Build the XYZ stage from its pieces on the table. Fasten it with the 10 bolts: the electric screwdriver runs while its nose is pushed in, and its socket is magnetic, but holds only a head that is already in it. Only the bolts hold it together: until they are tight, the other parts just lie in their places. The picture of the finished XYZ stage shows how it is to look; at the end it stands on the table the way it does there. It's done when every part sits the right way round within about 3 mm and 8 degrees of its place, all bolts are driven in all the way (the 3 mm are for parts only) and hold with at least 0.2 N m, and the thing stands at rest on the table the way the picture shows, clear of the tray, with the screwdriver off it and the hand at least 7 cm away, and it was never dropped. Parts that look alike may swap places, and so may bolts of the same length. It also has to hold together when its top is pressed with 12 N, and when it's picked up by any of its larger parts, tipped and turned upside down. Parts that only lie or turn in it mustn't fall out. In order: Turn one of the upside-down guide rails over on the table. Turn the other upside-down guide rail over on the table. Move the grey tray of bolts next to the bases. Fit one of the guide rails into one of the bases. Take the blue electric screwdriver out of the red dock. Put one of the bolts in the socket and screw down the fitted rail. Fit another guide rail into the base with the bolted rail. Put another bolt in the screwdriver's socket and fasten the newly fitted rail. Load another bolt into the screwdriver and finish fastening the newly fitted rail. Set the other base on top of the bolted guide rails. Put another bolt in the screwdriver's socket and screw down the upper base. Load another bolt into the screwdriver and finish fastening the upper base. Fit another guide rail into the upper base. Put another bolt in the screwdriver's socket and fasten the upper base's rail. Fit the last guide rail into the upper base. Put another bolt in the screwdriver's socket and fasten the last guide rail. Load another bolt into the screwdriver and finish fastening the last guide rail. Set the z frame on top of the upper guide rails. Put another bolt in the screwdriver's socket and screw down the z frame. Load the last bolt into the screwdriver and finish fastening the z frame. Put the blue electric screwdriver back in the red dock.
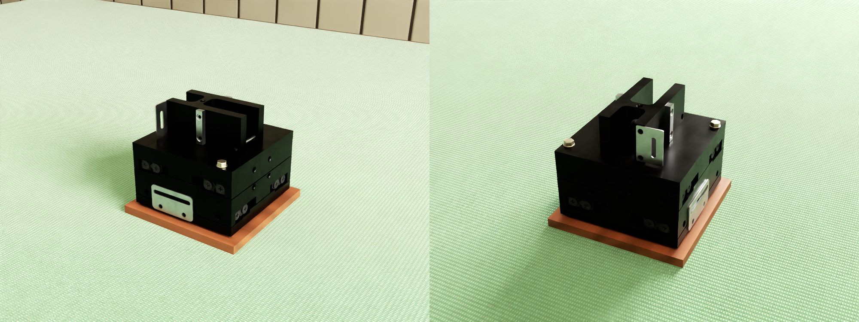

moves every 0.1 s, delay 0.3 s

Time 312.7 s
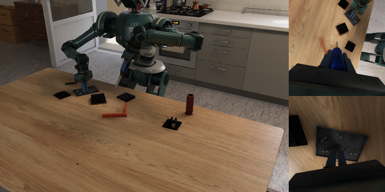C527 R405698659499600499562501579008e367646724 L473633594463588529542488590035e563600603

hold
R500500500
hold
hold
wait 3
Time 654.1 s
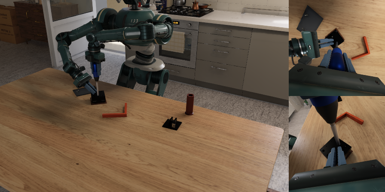C527 R426685626572562469459501409008e363627713 L431654623503600498581496442035e501587602

hold
L500506499
L500506499500501500500
hold
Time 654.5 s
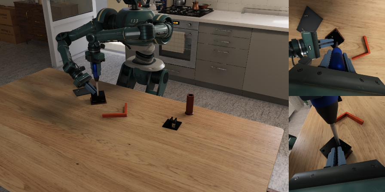C527 R426685626572562469459501409008e363627713 L431654623503600498581496441035e501587602

L500505500
L500505500500501500500
hold
L500506499
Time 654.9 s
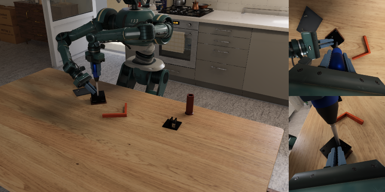C527 R426685626572562469459501409008e363627713 L431654623503600498580496440035e501587602

hold
L501505499500501500500
hold
L500505499500501500500
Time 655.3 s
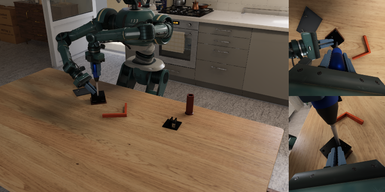C527 R426685626572562469459501409008e363627713 L431654623503600498580496440035e501587602

L500506499
L500506500500501500500
hold
hold
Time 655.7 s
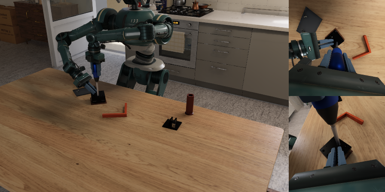C527 R426685626572562469459501409008e363627713 L431654623503600498579496439035e501587601

hold
L500505499500501500500
hold
L500506499
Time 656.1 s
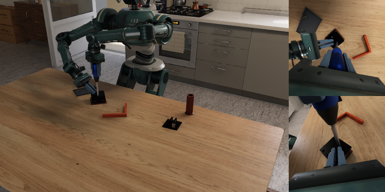C527 R426685626572562469459501409008e363627713 L431654623503600497578496438035e501587601

L500506499500501500500
hold
hold
hold
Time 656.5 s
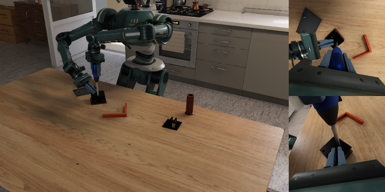C527 R426685626572562469459501409008e363627713 L431654623503600497578496437035e501588601

L501505500500501500500
hold
L500506499500501500500
L500506499
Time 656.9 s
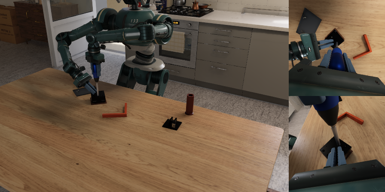C527 R426685626572562469459501409008e363627713 L431655623503600498577496436035e501588601

R500500500500500500500 L500499500500501500500
hold
hold
hold
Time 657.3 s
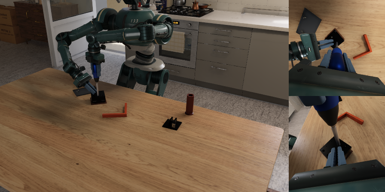C527 R426685626572562469459501409008e363627713 L431655623503600497577496436035e501588601

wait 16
R499501499
L500502500500499500500
R500502500 L500501499500497500500
L500499499500496500500
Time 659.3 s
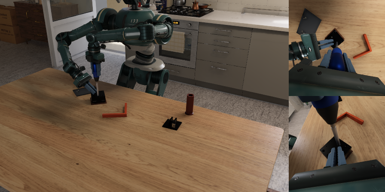C527 R426685626572562469460501409008e363627713 L431654623503600497576496436035e501587601

R500503501 L500495499500494501500
L501488499500492501500
R500502501 L505479495500493501500
L512476491
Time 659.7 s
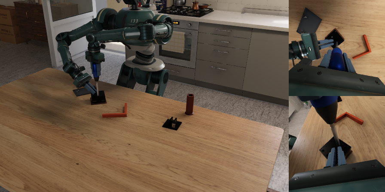C527 R426685626572562469459501409008e363627713 L431654623503600498579496439035e502587601

R501496500 L517476488501495501500
R501489500500500500504 L519478488502489502500
R499481503501500502500 L514482494505479503500
R497478509502499506500 L505487500507469505500
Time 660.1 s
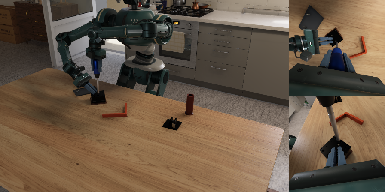C527 R426685626572562469459501409008e363627713 L433647621502600498584497445035e505584601

R493485522504498512500 L498489505509462506500e516496498
R488497535506497519500 L495489506511459506500
R483507544508496525500 L495489507513458505500
R481511548509495528500 L495490507514458504500
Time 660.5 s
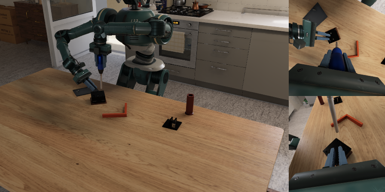C527 R425677628569567471460500408012e360619715 L439639619495600505598506479035e517581599

R480513550510495529500 L495490507515458503500e514496500
R480513551511495528500e498478501 L495489508517459502500
R481514549511495527500 L495489507518461501500e513497500
R482515544511495524500e501492493 L496490506519463500500
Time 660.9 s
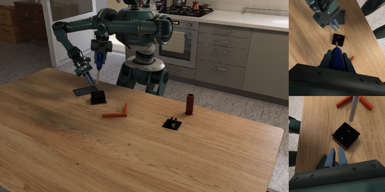C527 R418680647541590483466497406012e357607720 L436635622481597517591511541035e523581598

R487518532508496518500 L496491505516470500500
R493525519505498510500 L497495504512479500500
R498522507502499504500 L498495502506489500500
R499516503 L500498501502496500500
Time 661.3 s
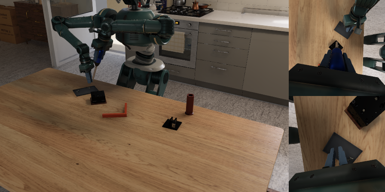C527 R410686666507600498473500404012e357603718 L434631626467590527555495584035e528581598

R500509500
hold
hold
hold
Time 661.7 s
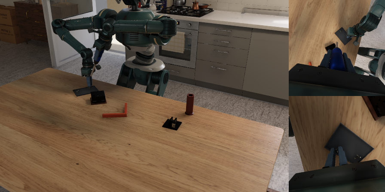C527 R409694670501600501474501403012e358606716 L433629627463588529542488590035e529580598

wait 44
R500500501
R500502501
R501504502501501501500
R501506502
R501506501500501500500
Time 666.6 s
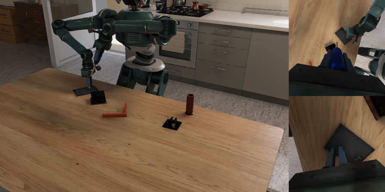C527 R409695670501600501474501403012e358607716 L433629626463588529542488590035e529580598

R500505500
R499504500
R499503500
R500502500
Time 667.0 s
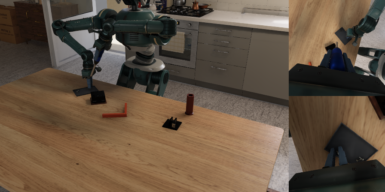C527 R409697670500600501473501404012e358608715 L433629626463588529542488590035e529580598

R500502500
R500502500
R500500500
hold
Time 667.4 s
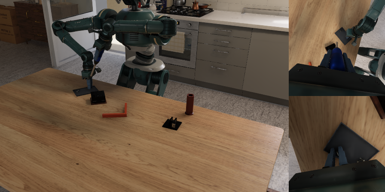C527 R409698670500600501473501404012e358609715 L433629626463588529542488590035e529580598

hold
hold
hold
hold
R500500500500500500488
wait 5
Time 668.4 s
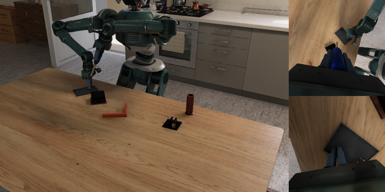C527 R409698670500600501473501404006e358609715 L433629626463588529542488590035e529580598

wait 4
R501500498
R504500495
R505500493
R505499492
R504499494
R502500497500500500514
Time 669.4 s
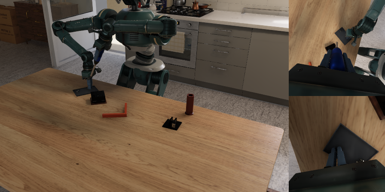C527 R409698669500600501473501404006e359609714 L433629627463588529542488590035e529580598

R500500500500500500505
R500500500
hold
hold
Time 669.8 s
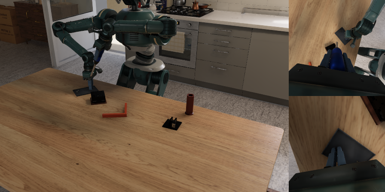C527 R411698667500600501473501404013e360609711 L433629626463588529542488590035e529580598

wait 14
R500499500
R498497501
R495494502
R490493503
R485493504500500500503
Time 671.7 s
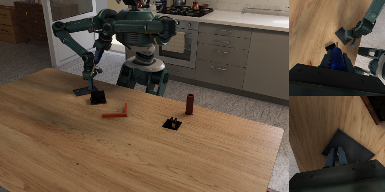C527 R411698667500600501473501404011e359609712 L433629626463588529542488590035e529580598

R485496504
R488498503500500500495
R493500501
hold
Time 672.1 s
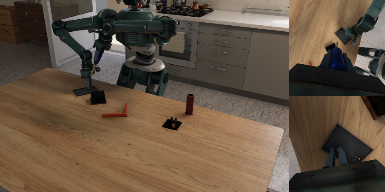C527 R406695668500600501473501404014e358607717 L433629627463588529542488590035e529580598

R500500500
hold
hold
hold
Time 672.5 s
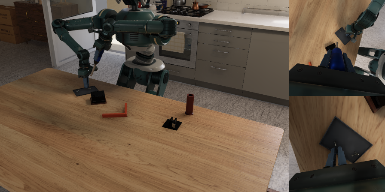C527 R404695668500600501473501404008e357606719 L433629627463588529542488590035e529580598

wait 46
R501501500
R503502499
R505502499
R506502498
R506503498
R504504499
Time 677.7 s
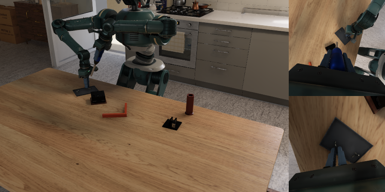C527 R405695668500600501473501404008e358607718 L433629627463588529542488590035e529580598

R501504499
R500505500
R500504500
R501503500
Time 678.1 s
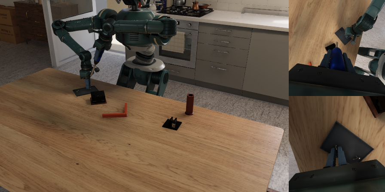C527 R406697668500600501473501404008e358608716 L433629627463588529542488590035e529580598

R500502500
R500502500
R500500500
hold
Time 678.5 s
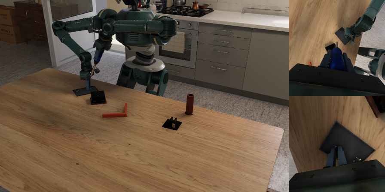C527 R406698667500600501473501404008e358609715 L433629627463588529542488590035e529580598

hold
hold
hold
hold
R500500500500500500492
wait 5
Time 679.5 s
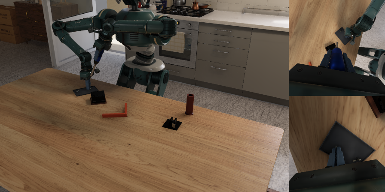C527 R406698667500600501473501404001e358609715 L433629626463588529542488590035e529580598

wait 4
R500499500 L499501501
R500495501 L497507502
R500490499499501498500 L493516504
R501485492497502493500 L488526507
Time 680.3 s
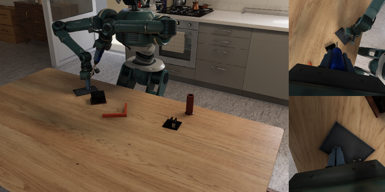C527 R406698667500600501473501404002e358609715 L433629627463588529542488590035e529580598

R503482484495503486500 L485531509
R505483476492505477500 L487526508
R506486469489507470500 L492516506
R506487464488509465500 L497507503
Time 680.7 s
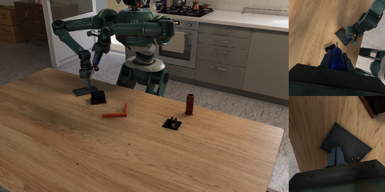C527 R407694666505600499472501404002e358607718 L430636628463588529542488590035e525583598

R505486463488508464500
R503485464489508465500
R501486469491507469500
R500489478493504476500
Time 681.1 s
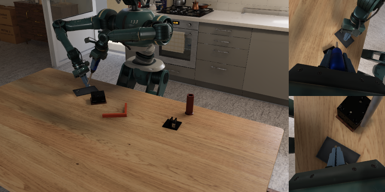C527 R410687652548586482462502408002e356613729 L426644631463588529542488590035e520586597

R501493486495502485500
R502497494498501493500
R501499499
hold
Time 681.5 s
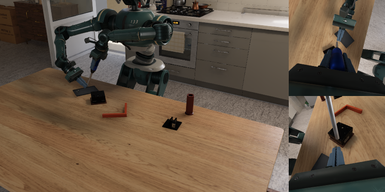C527 R410682641576557469457508410002e358623729 L426644631463588529542488590035e520586597

hold
hold
hold
hold
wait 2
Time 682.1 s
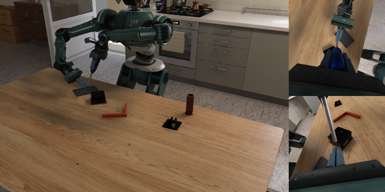C527 R410681640577555468456509410002e359623729 L426644631463588529542488590035e520586597

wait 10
L498500502
L496503505
L495505505
R500499500 L497504503
L498502501
L499502501
L499502501497508502500
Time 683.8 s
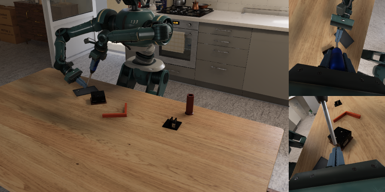C527 R410681640577555468456509410002e359623729 L425646632463588529542488590035e518587597

L499501501491519506500
L500501501488527509500e500503499
L500501501487530509500
L501501501487530509500
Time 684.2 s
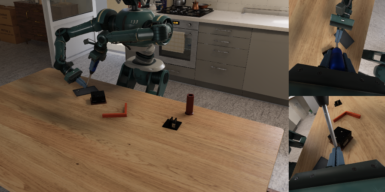C527 R410681640577555468456509410002e359623729 L424647633463588529550492586035e517588597

L501501500487530509500
L501500500487530509500
L500499500487530509500
L499499500487530509500
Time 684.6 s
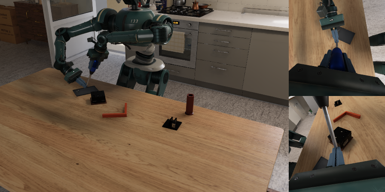C527 R410681640577555468456509410001e359623729 L425648633464589528581515557035e518590597

L499499500487530509500
L499500501487530509500
L500500501487530510500e500503500
L500501501487530510500
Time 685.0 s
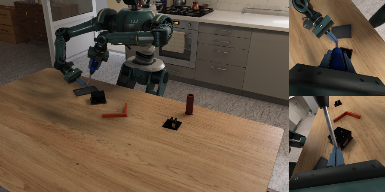C527 R410681640577555468456509410002e359623729 L425648632465590527594533513035e518593596

L500501500487530509500
L500500500491522507500
L500500500496510503500
L499500501499502501500
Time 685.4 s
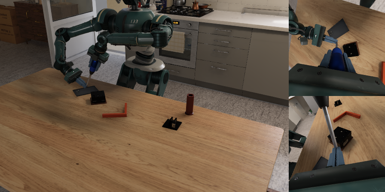C527 R410681640577555468456509410002e359623729 L425648632464590525583543465035e518595596

hold
hold
hold
hold
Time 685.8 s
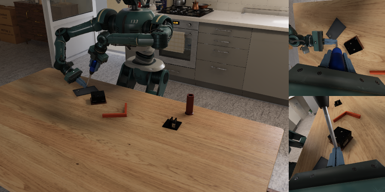C527 R410681640577555468456509410001e359623729 L425648632464590524576543451035e518595596

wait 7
R500500499500500500515 L500499501
R500500499500500500508
hold
hold
R500500500
